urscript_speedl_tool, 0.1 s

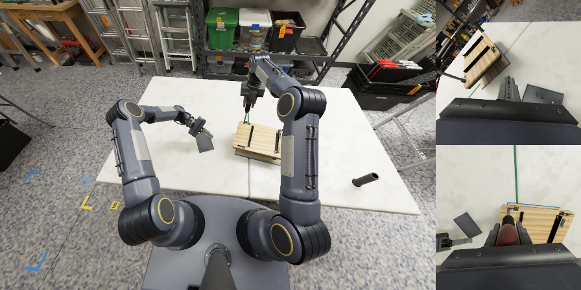R 165 552 594, -1 100 0, 100 1 -10, 35. L -40 692 487, 80 51 -32, -60 61 -52, 2. Base. Camera 797, 0 85 52, 100 0 0

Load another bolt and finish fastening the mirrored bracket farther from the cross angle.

speedl(in_tool([0.000, 0.000, 0.000, 0.00, 0.00, 0.00]), a=5) # right
rq_move(254) # right
speedl(in_tool([0.065, -0.004, 0.028, 0.61, 0.30, -1.22]), a=5) # left
rq_move(255) # left
set_base([0.000, 0.000, 0.00])
